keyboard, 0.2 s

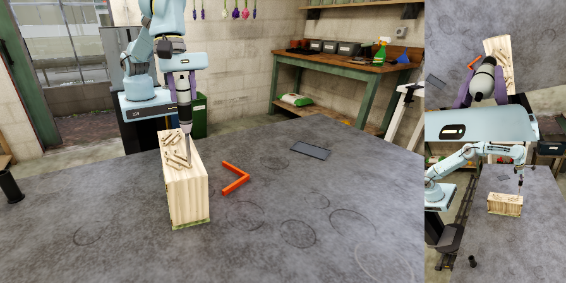R -84 151 494, 8 96 -25, -96 0 -29, 33. Base. Camera 521, -1 48 88, 100 2 0

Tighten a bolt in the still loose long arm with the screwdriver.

> f1 x12
